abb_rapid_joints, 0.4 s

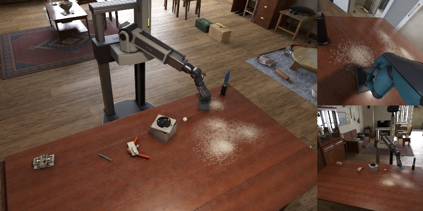R joints -33 73 102 -5 -43 24, 586 367 798, -15 9 -99, 96 25 -12, 0, tips 18 41 103, 20 54 103, 6 32 75, -8 29 67, -17 31 60. Torso joints 678. Base. Camera 1601 -622 1919, -65 38 -66, 48 88 3
MoveAbsJ [-33.1,73.0,101.7,-5.4,-42.8,24.3], vmax, fine, tool0;
g_MoveTo 0.0;
Set_thumb [18.1,40.9,103.4];
Set_index [20.0,53.8,102.8];
Set_middle [6.4,32.5,75.0];
Set_ring [-8.2,29.0,67.2];
Set_little [-17.2,31.0,59.9];
Set_torso [677.9];
Set_base [0.0,0.0,0.0];

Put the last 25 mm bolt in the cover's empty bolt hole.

MoveAbsJ [-33.0,73.0,101.7,-5.4,-42.8,24.2], vmax, fine, tool0;
Set_thumb [18.1,43.0,102.3];
Set_index [20.3,52.5,101.3];
Set_middle [6.4,32.5,75.1];
Set_ring [-7.8,29.2,65.7];
Set_little [-16.0,31.2,60.1];
Set_base [60.5,-49.9,0.0];
